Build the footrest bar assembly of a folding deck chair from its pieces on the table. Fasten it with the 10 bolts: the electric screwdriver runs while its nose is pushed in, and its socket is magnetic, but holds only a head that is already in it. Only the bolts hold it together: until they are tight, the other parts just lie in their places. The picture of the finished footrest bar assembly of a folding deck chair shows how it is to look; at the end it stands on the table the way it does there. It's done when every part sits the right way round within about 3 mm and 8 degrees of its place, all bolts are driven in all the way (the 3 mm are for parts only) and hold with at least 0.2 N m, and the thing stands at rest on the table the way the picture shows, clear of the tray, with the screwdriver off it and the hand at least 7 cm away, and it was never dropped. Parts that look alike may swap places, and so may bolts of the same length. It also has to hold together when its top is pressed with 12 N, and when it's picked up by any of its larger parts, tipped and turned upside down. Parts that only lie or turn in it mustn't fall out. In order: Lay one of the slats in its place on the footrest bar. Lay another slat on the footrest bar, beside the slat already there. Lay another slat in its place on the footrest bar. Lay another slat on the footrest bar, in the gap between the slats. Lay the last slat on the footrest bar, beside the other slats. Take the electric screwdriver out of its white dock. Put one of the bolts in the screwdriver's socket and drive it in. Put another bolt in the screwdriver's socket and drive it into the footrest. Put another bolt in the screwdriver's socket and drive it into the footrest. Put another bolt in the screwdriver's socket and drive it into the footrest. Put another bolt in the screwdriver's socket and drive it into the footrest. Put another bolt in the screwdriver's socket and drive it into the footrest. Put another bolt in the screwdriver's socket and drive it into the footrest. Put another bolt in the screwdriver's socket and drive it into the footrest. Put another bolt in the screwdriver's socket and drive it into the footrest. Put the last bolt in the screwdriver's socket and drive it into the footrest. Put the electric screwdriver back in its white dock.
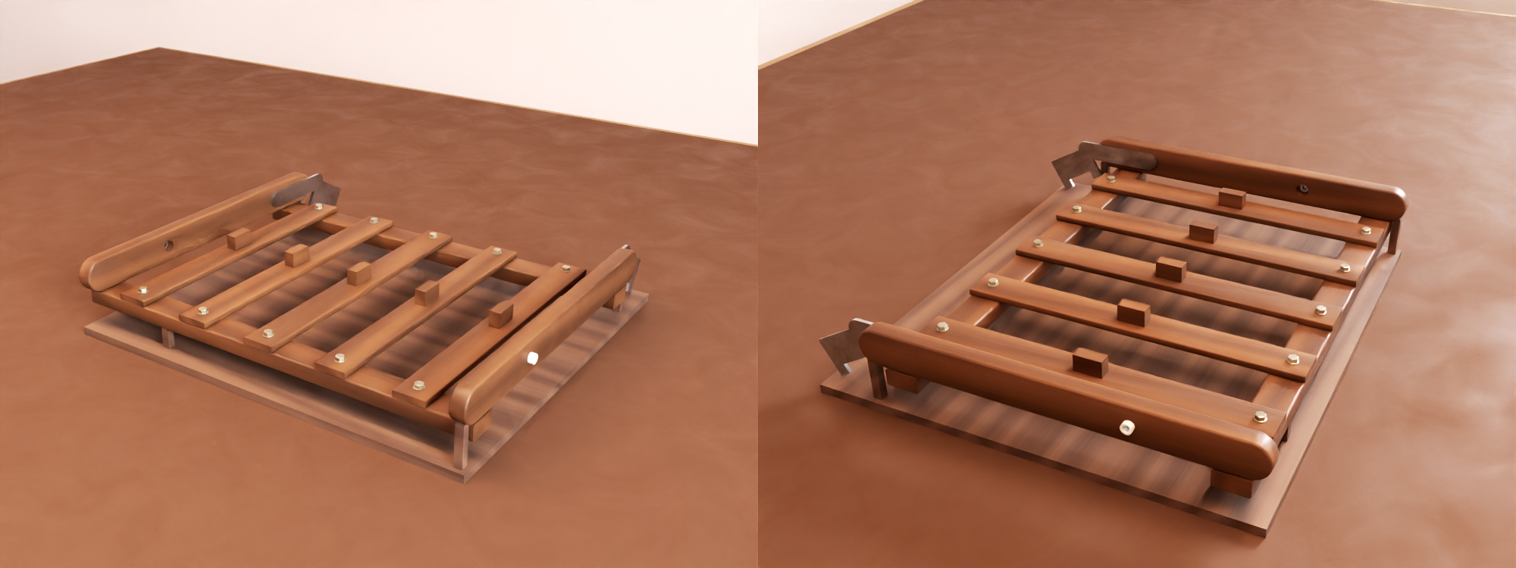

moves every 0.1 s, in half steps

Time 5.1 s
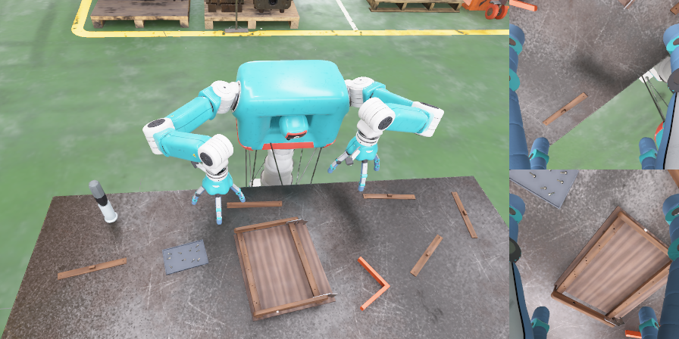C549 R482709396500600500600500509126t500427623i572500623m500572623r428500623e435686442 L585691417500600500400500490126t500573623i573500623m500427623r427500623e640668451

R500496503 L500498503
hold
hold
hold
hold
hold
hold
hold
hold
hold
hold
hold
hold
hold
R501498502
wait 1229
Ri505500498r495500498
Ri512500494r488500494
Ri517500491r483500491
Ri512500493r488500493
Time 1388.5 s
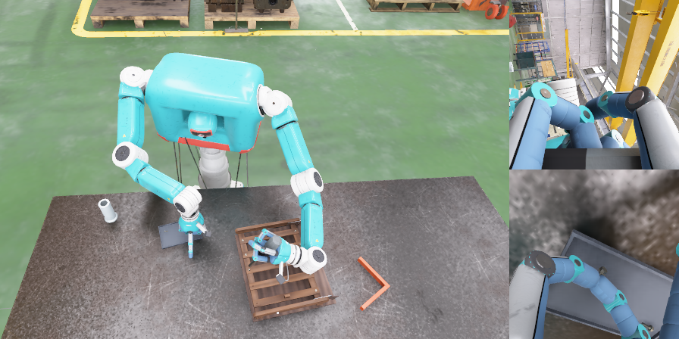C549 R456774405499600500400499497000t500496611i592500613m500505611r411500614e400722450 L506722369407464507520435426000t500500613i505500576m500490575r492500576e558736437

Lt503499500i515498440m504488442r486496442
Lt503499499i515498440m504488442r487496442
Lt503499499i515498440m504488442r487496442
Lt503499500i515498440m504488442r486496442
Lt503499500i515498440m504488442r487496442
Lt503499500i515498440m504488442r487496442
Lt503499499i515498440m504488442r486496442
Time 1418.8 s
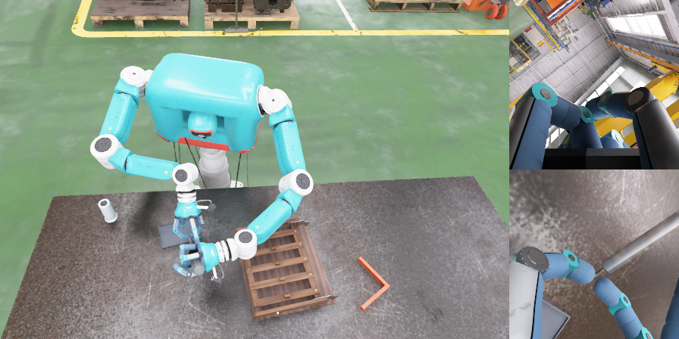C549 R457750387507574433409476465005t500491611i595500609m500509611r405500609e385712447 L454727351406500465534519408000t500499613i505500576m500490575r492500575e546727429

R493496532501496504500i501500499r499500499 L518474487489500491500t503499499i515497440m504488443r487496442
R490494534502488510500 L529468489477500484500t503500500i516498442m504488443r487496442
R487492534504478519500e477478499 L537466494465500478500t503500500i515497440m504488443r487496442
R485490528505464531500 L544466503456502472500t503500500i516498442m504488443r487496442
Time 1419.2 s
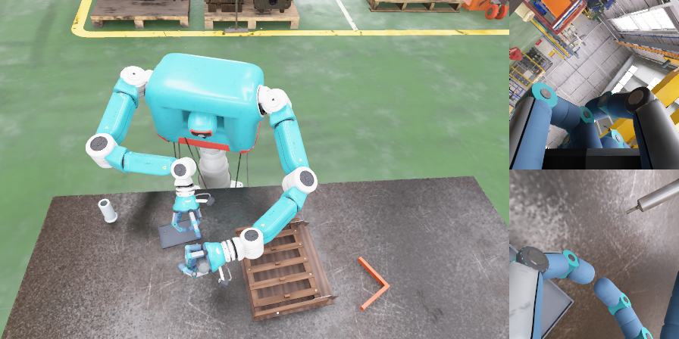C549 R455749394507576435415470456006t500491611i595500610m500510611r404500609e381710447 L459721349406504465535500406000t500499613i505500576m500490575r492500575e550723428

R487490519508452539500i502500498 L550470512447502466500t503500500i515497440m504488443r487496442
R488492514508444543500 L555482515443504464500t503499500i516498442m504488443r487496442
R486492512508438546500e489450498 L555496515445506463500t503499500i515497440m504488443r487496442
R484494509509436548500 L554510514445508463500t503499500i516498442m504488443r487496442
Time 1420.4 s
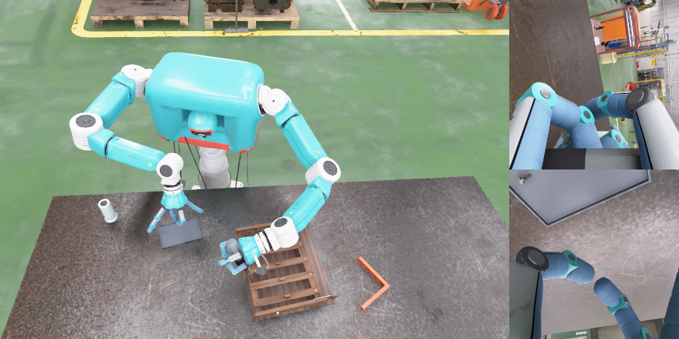C549 R445750401505592460567468433006t500491611i594500610m500510611r404500608e375688447 L484729355410525463498416446000t500499613i505500576m500490575r492500575e569720436

R487508509509428530500 Lt503499500i515497440m504488443r487496442
R485512510511426529500 Lt503499499i516498442m504488443r487496442
R485512510511424526500 L501496502t503499499i515497440m504488443r487496442
R485512510512424524500 Lt503500499i516498442m504488443r487496442
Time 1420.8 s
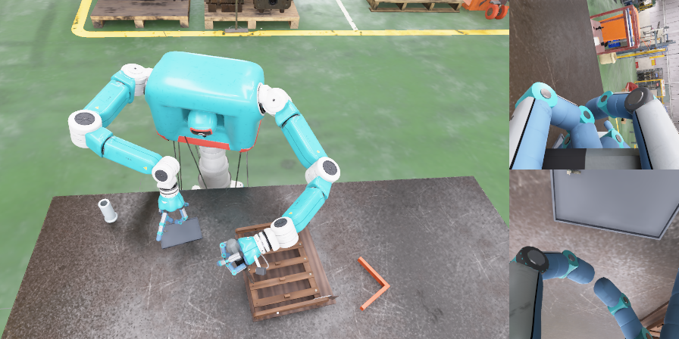C549 R441753403504595470597490478006t500491611i594500610m500510611r404500608e374686447 L484729355410525463498416446000t500499613i505500576m500490575r492500575e569720436

R485514510510424522500 Lt503500500i515497440m504488443r487496442
R485516510509424520500 Lt503500500i516498442m504488443r487496442
R484520509511422519500 Lt503499500i515497440m504488443r487496442
R484522509511422516500 Lt503499500i516498442m504488443r487496442
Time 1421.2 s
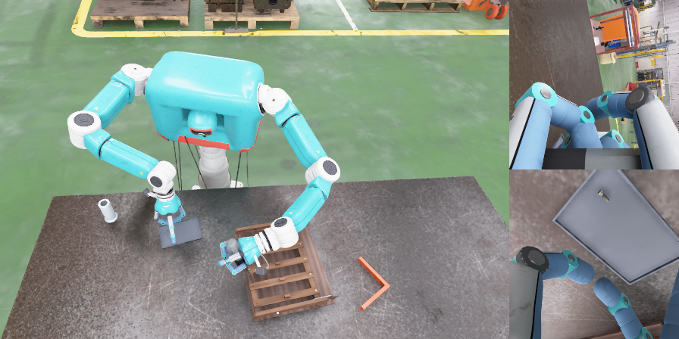C549 R438757405503598480593505535006t500491611i594500610m500510611r404500608e373688447 L484729355410525463498416446000t500500613i505500576m500490575r492500575e569720436

R487522509510422515500 Lt503499500i515497440m504488443r487496442
R487522509511422512500e502510499 Lt503499500i516498442m504488443r487496442
R487524509512422511500 Lt503499499i515497440m504488443r487496442
R486526508511424509500 Lt503499499i516498442m504488443r487496442
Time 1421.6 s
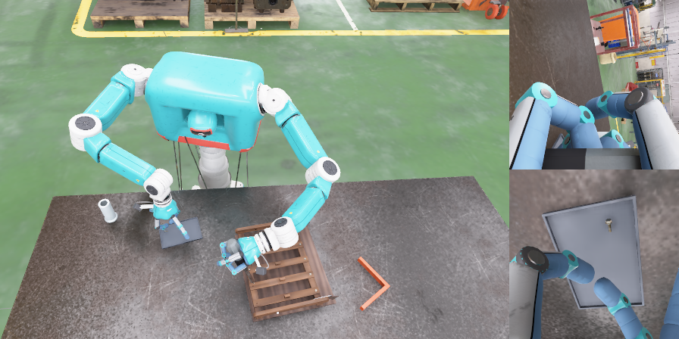C549 R435763407502600490557507582006t500491611i594500610m500510611r404500608e373691447 L484729355410525463498416446000t500499613i505500576m500490575r492500575e569720436

R487528509512426506500 L500494503499500498500t503500499i515497440m504488443r487496442
R490528510511436505500 Lt503500500i516498442m504488443r487496442
R491526509507450503500 L501496502t503500500i515497440m504488443r487496442
R495520506504468502500 Lt503499500i516498442m504488443r487496442
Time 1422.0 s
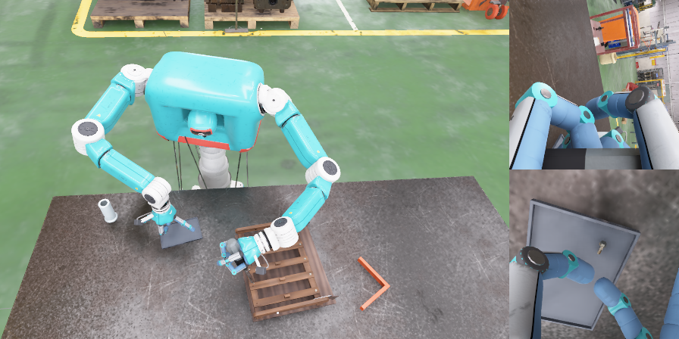C549 R432770408501600499513501599006t500491611i594500610m500510611r404500608e374696447 L484729355411525463498415447000t500500613i505500576m500490575r492500575e569720436

R497514502501484502500 Lt503499500i515497440m504488443r487496442
R500506503500494500500 Lt503499500i516497442m504488443r487496442
R500500503 Lt503499500i515497440m504488443r487496442
Lt503499499i516497442m504488443r487496442
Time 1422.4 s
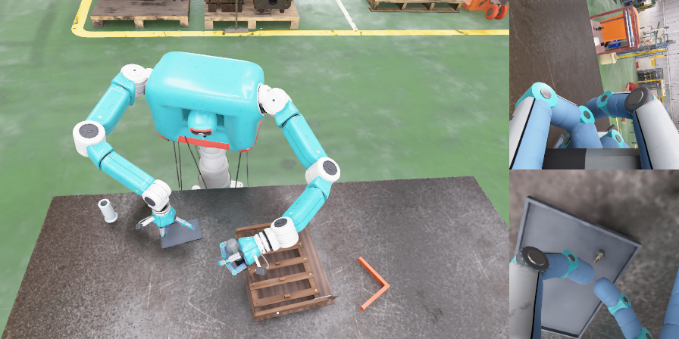C549 R432772409500600500505500600006t500491611i594500610m500510611r404500608e374697447 L484729355411525463498415447000t500499614i505500576m500490575r492500575e569721436

Lt503499499i515497440m504488443r487496442
Lt503499499i516497442m504488443r487496442
Lt503500500i515497440m504488443r487496442
Lt503500500i516497442m504488443r487496442
Lt503500500i515497440m504488443r487496442
Lt503500500i516497442m504488443r487496442
Lt503500500i515497440m504488443r487496442
Lt503499500i516497442m504488443r487496442
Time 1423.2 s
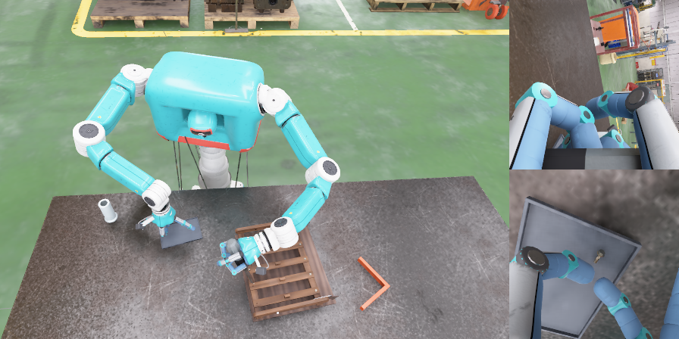C549 R432772408500600500505500600006t500491611i594500610m500510611r404500608e374697447 L484729355411525463498415447000t500500613i505500576m500490575r492500575e569721436

Lt503499500i515497440m504488443r487496442
Lt503499499i516497442m504488443r487496442
Lt503499499i515497440m504488443r487496442
Lt503499499i516497442m504488443r487496442
Lt503499500i515497440m504488443r487496442
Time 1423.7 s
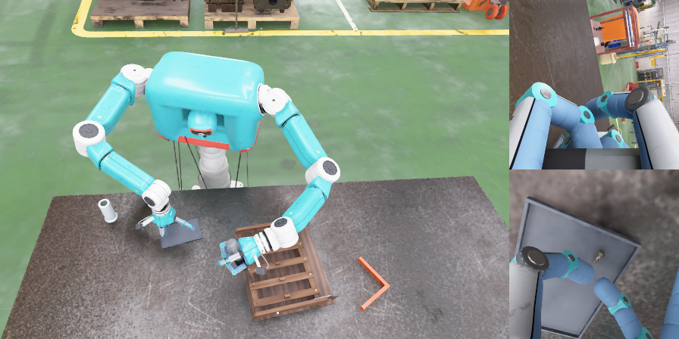C549 R432772408500600500505500600006t500491611i594500610m500510611r404500608e374697447 L484729355411525463498415447000t500499613i505500576m500490575r492500575e569721436

Lt503500500i516497442m504488443r487496442
Lt503500500i515497440m504488443r487496442
Lt503500500i516497442m504488443r487496442
Lt503499500i515497440m504488443r487496442
Lt503499500i516497442m504488443r487496442
Lt503499499i515497440m504488443r487496442
Lt503499499i516497442m504488443r487496442
Lt503499499i515497440m504488443r487496442
Lt503500500i516497442m504488443r487496442
Lt503500500i515497440m504488443r487496442
Lt503500500i516497442m504488443r487496442
Lt503499500i515497440m504488443r487496442
Lt503499500i516497442m504488443r487496442
Lt503499500i515497440m504488443r487496442
Lt503499499i516497442m504488443r487496442
Lt503499499i515497440m504488443r487496442
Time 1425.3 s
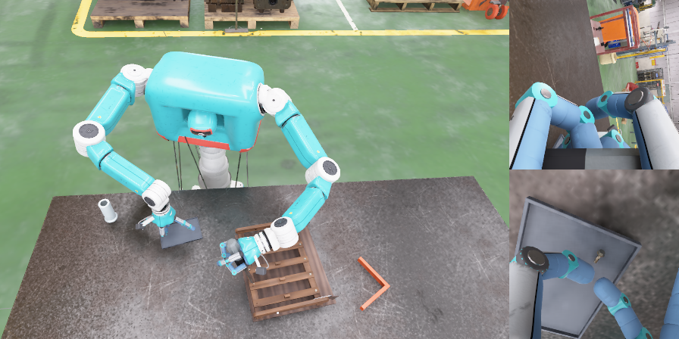C549 R432772408500600500505500600006t500491611i594500610m500510611r404500608e374697447 L484729355411525463498415447000t500499613i505500576m500490575r492500575e569721436

Lt503499499i516497442m504488443r487496442
Lt503500500i515497440m504488443r487496442
Lt503500500i516497442m504488443r487496442
Lt503500500i515497440m504488443r487496442
Lt503499500i516497442m504488443r487496442
Lt503499500i515497440m504488443r487496442
Lt503499500i516497442m504488443r487496442
Lt503499499i515497440m504488443r487496442
Lt503500499i516497442m504488443r487496442
Lt503500499i515497440m504488443r487496442
Lt503500500i516497442m504488443r487496442
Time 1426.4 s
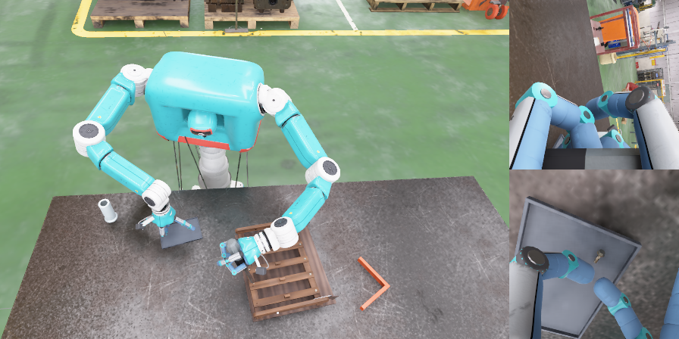C549 R432772408500600500505500600006t500491611i594500610m500510611r404500608e374697447 L484729355411525463498415447000t500500613i505500576m500490575r492500575e569721436

Lt503499500i515497440m504488443r487496442
Lt503499500i516497442m504488443r487496442
Lt503499500i515497440m504488443r487496442
Lt503499500i516497442m504488443r487496442
Lt503499499i515497440m504488443r487496442
Lt503499499i516497442m504488443r487496442
Lt503499499i515497440m504488443r487496442
Lt503499500i516497442m504488443r487496442
Lt503500500i515497440m504488443r487496442
Lt503500500i516497442m504488443r487496442
Lt503500500i515497440m504488443r487496442
Lt503499500i516497442m504488443r487496442
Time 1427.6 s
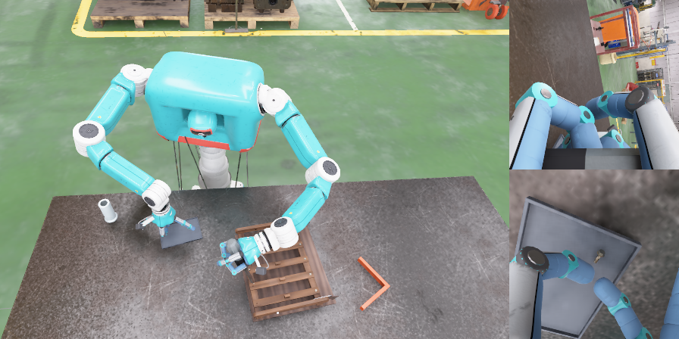C549 R432772408500600500505500600006t500491611i594500610m500510611r404500608e374697447 L484729355411525463498415447000t500500613i505500576m500490575r492500575e569721436

Lt503499500i515497440m504488443r487496442
Lt503499499i516497442m504488443r487496442
Lt503499499i515497440m504488443r487496442
Lt503499499i516497442m504488443r487496442
L506494501502500503500t503500500i515497440m504488443r487496442
L513494498506500508500t503500500i516497442m504488443r487496442
L525490494510500518500t503500500i515497440m504488443r487496442
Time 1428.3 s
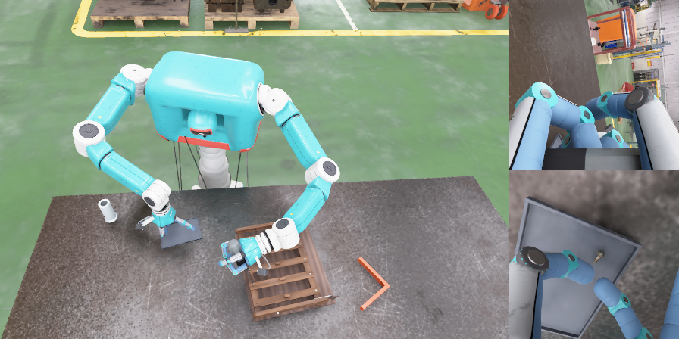C549 R432772408500600500505500600006t500491611i594500610m500510611r404500608e374697447 L485729354410523463501416445000t500499613i505500576m500490575r492500575e569722437

L538484491514498527500t503499500i516497442m504488443r487496442
L542488487516498530500t503499500i515497440m504488443r487496442
L541494486515500529500t503499500i516497442m504488443r487496442
L532498487512500524500t503499499i515497440m504488443r487496442
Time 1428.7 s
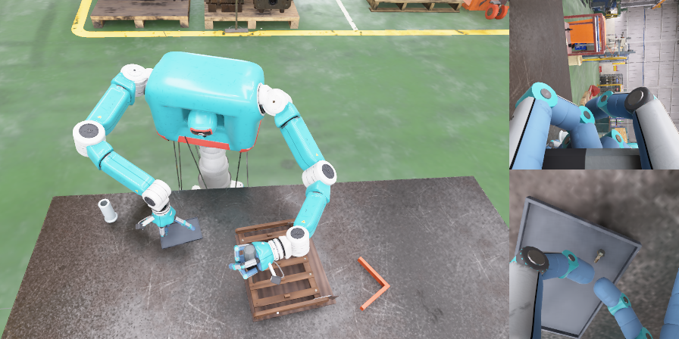C549 R432772409500600500505500600006t500491611i594500610m500510611r404500608e374697447 L494727351407506464519425437000t500499613i505500576m500490575r492500575e568728439

L523502491509500516500t503499499i516497442m504488443r487496442
L511500495504500509500t503500499i515497440m504488443r487496442
L504500499t503500500i516497442m504488443r487496442
L500500503t503500500i515497440m504488443r487496442
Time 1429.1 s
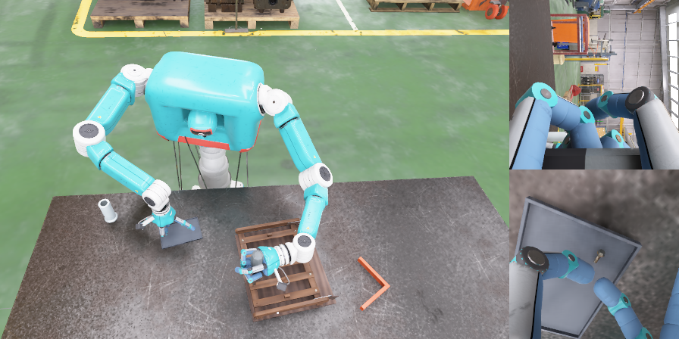C549 R432772408500600500505500600006t500491611i594500610m500510611r404500608e374697447 L497728350407499464526430434000t500500613i505500576m500490575r492500575e565731439

Lt503499500i516497442m504488443r487496442
Lt503499500i515497440m504488443r487496442
Lt503499500i516497442m504488443r487496442
Lt503499500i515497440m504488443r487496442
Lt503499499i516497442m504488443r487496442
Lt503499499i515497440m504488443r487496442
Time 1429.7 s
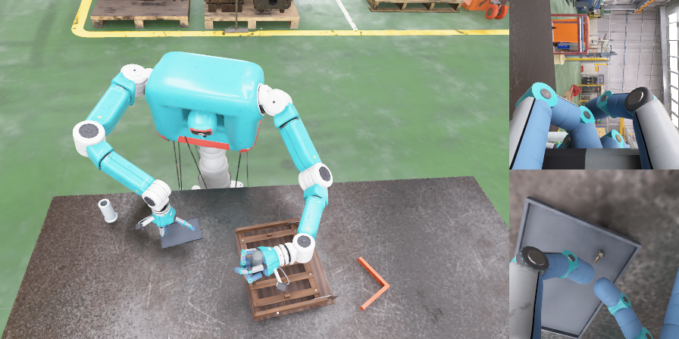C549 R432772408500600500505500600006t500491611i594500610m500510611r404500608e374697447 L497728350407499464526430434000t500499613i505500576m500490575r492500575e565731439

Lt503499499i516497442m504488443r487496442
Lt503500500i515497440m504488443r487496442
Lt503500500i516497442m504488443r487496442
Lt503500500i515497440m504488443r487496442
Lt503500500i516497442m504488443r487496442
Lt503499500i515497440m504488443r487496442
Lt503499500i516497442m504488443r487496442
Lt503499500i515497440m504488443r487496442
Lt503499499i516497442m504488443r487496442
Lt503499499i515497440m504488443r487496442
Lt503499499i516497442m504488443r487496442
Lt503500500i515497440m504488443r487496442
Lt503500500i516497442m504488443r487495442
Lt503500500i515497440m504488443r487495442
Lt503499500i516497442m504488443r487495442
Lt503499500i515497440m504488443r487495442
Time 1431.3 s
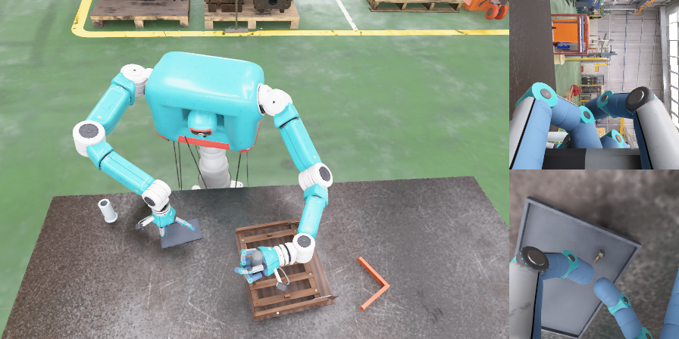C549 R432772408500600500505500600006t500491611i594500610m500510611r404500608e374697447 L497728350407499464526430434000t500500613i505500576m500490575r492500575e565731439

Lt503499500i516497442m504488443r487495442
Lt503499499i515497440m504488443r487495442
Lt503500499i516497442m504488443r487495442
Lt503500499i515497440m504488443r487495442
Lt503500500i516497442m504488443r487495442
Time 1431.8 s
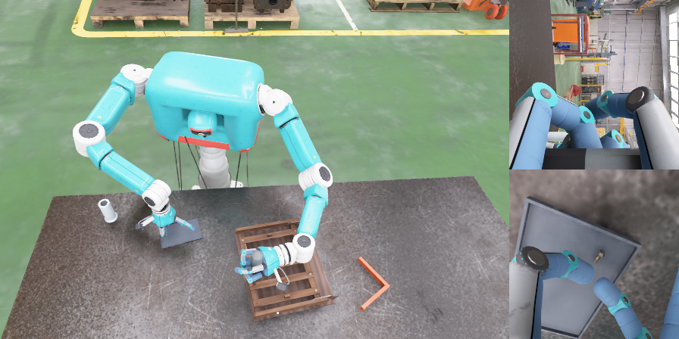C549 R432772408500600500505500600006t500491611i594500610m500510611r404500608e374697447 L497728350407499464526430434000t500500613i505500576m500490575r492500575e565731439

Lt503499500i515497440m504488443r487495442
Lt503499500i516497442m504488443r487495442
L498496501t503499500i515497440m504488443r487495442
Lt503499500i516497442m504488443r487495442
L496496501t503499499i515497440m504488443r487495442
L496498501t503499499i516497442m504488443r487495442
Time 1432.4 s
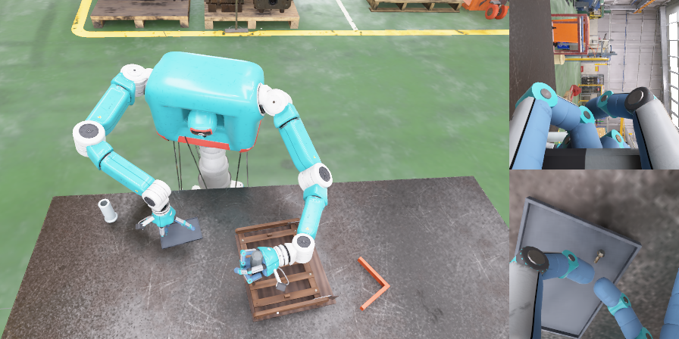C549 R432772408500600500505500600006t500491611i594500610m500510611r404500608e374697447 L496728350407499464526430434000t500499613i505500576m500490575r492500575e565731439

L497500502t503499499i515497440m504488443r487495442
L500500503t503499500i516497442m504488443r487495442
L500500503t503499500i515497440m504488443r487495442
L500500503t503500500i516497442m504488443r487495442
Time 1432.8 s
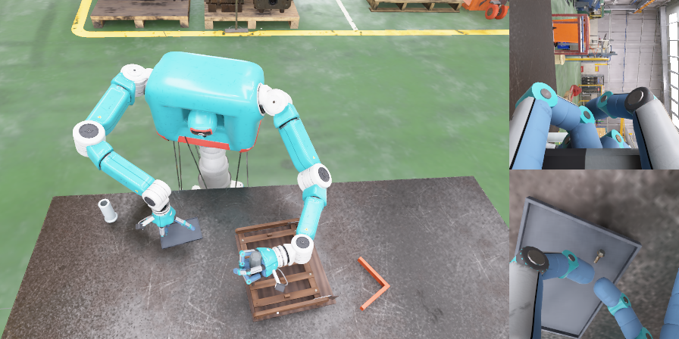C549 R432772408500600500505500600006t500491611i594500610m500510611r404500608e374697447 L496729350407499464526430434000t500499613i505500576m500490575r492500575e564731439

L500500503t503500500i515497440m504488443r487495442
Lt503500500i516497442m504488443r487495442
L501496502t503499500i515497440m504488443r487495442
Lt503499499i516497442m504488443r487495442
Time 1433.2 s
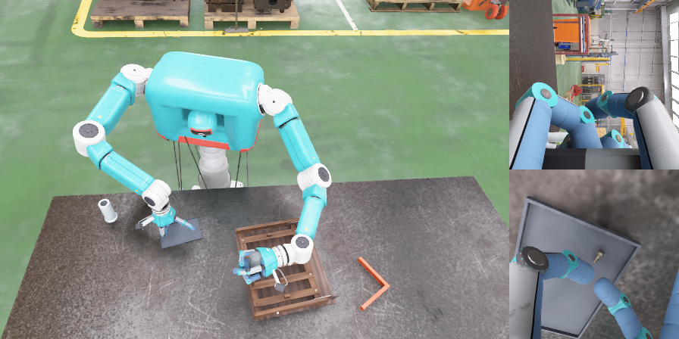C549 R432772409500600500505500600006t500491611i594500610m500510611r404500608e374697447 L496730350407500464526430434000t500500613i505500576m500490575r492500575e564731439

Lt503499499i515497440m504488443r487495442
L500492503t503499499i516497442m504488443r487495442
Lt503500500i515497440m504488443r487495442
Lt503500500i516497442m504488443r487495442
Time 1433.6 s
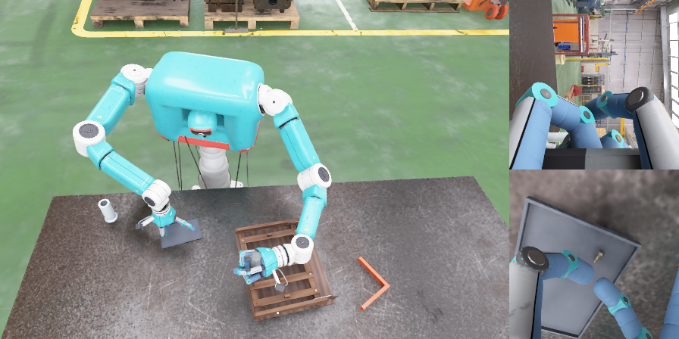C549 R432772409500600500505500600006t500491611i594500610m500510611r404500608e374697447 L496730350407499464526430434000t500499613i505500576m500490575r492500575e564731439

L500494503t503500500i515497440m504488443r487495442
Lt503499500i516497442m504488443r487495442
Lt503499500i515497440m504488443r487495442
Lt503499500i516497442m504488443r487495442
Lt503499499i515497440m504488443r487495442
Lt503499499i516497442m504488443r487495442
Lt503499499i515497440m504488443r487495442
Lt503500500i516497442m504488443r487495442
Lt503500500i515497440m504488443r487495442
Lt503500500i516497442m504488443r487495442
Lt503499500i515497440m504488443r487495442
Lt503499500i516497442m504488443r487495442
Lt503499500i515497440m504488443r487495442
Lt503499499i516497442m504488443r487495442
Lt503499499i515497440m504488443r487495442
Lt503500499i516497442m504488443r487495442
Lt503500500i515497440m504488443r487495442
Lt503500500i516497442m504488443r487495442
Lt503499500i515497440m504488443r487495442
Lt503499500i516497442m504488443r487495442
Lt503499500i515497440m504488443r487495442
Lt503499500i516497442m504488443r487495442
Lt503499499i515497440m504488443r487495442
Lt503499499i516497442m504488443r487495442
Lt503499499i515497440m504488443r487495442
Lt503500500i516497442m504488443r487495442
Lt503500500i515497440m504488443r487495442
L500496503t503500500i516497442m504488443r487495442
Lt503499500i515497440m504488443r487495442
L501498502t503499500i516497442m504488443r487495442
L504498502t503499500i515497441m504488443r487495442
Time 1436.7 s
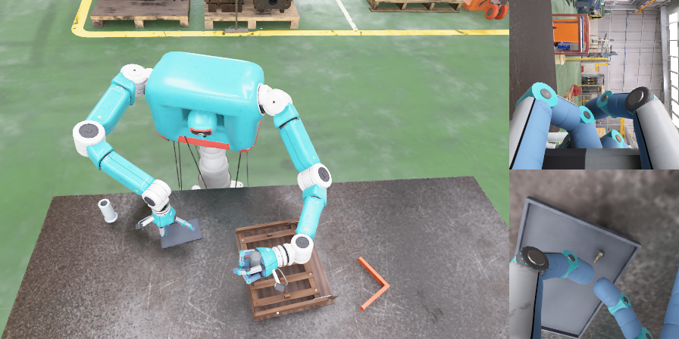C549 R432772409500600500505500600006t500491611i594500610m500510611r404500608e374697447 L496729350407499464526430434000t500500613i505500576m500490575r492500575e564731439

L505498504t503499499i516497442m504488443r487495442
Lt503499499i515497441m504488443r487495442
L501494502t503500499i516497442m504488443r487495442
L498494501t503500500i515497441m504488443r487495442
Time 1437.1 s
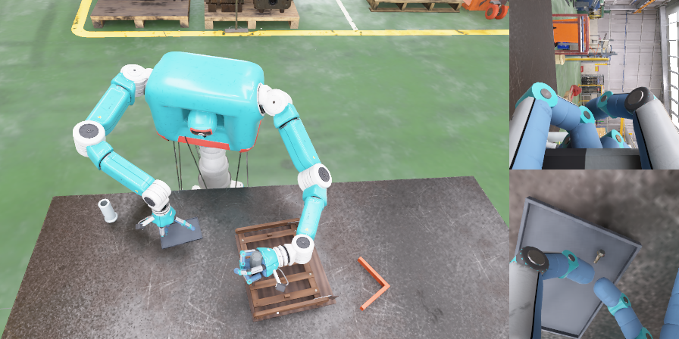C549 R432772408500600500505500600006t500491611i594500610m500510611r404500608e374697447 L496730350407499464526430434000t500499613i505500576m500490575r492500575e565732439

L497496500t503500500i516497442m504488443r487495442
L496496501t503499500i515497441m504488443r487495442
L495496503t503499500i516497442m504488443r487495442
L498496504t503499500i515497441m504488443r487495442
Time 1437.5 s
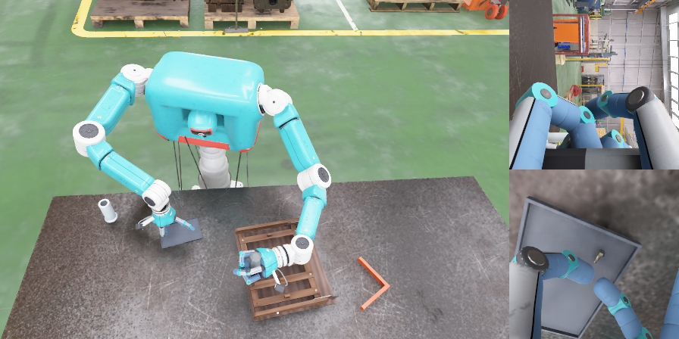C549 R432772408500600500505500600006t500491611i594500610m500510611r404500608e374697447 L496730350407499464526430434000t500500613i505500576m500490575r492500575e564731439

L501498504t503499499i516497442m504488443r487495442
Lt503499499i515497441m504488443r487495442
L502496503t503499499i516497442m504488443r487495442
L503496505t503499500i515497441m504488443r487495442
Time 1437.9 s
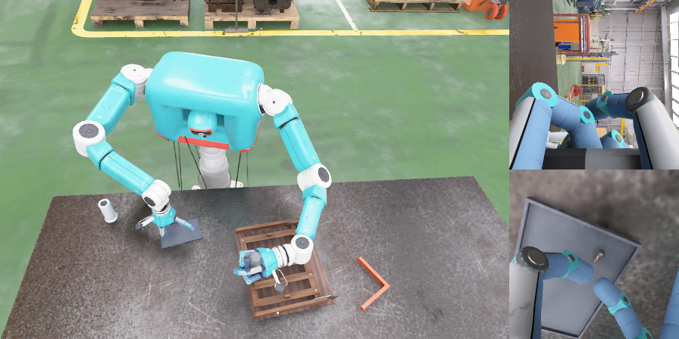C549 R432772408500600500505500600006t500491611i594500610m500510611r404500608e374697447 L496730350407499464526429434000t500499613i505500576m500490575r492500575e564732439

L504498502t503500500i516497442m504488443r487495442
Lt503500500i515497441m504488443r487495442
L498498501t503500500i516497442m504488443r487495442
Lt503499500i515497441m504488443r487495442
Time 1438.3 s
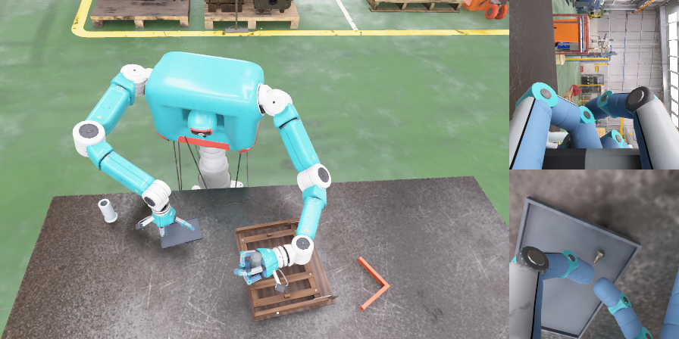C549 R432772408500600500505500600006t500491611i594500610m500510611r404500608e374697447 L496731350407499464526430434000t500500613i505500576m500490575r492500575e564732439

L498496501t503499500i516497442m504488443r487495442
L498496501t503499499i515497441m504488443r487495442
Lt503499499i516497442m504488443r487495442
Lt503499499i515497441m504488443r487495442
Lt503500500i516497442m504488443r487495442
Lt503500500i515497441m504488443r487495442
Lt503500500i516497442m504488443r487495442
Lt503499500i515497441m504488443r487495442
Lt503499500i516497442m504488443r487495442
Lt503499500i515497441m504488443r487495442
Lt503499499i516497442m504488443r487495442
Lt503499499i515497441m504488443r487495442
Lt503499499i516497442m504488443r487495442
Lt503500500i515497441m504488443r487495442
Lt503500500i516497442m504488443r487495442
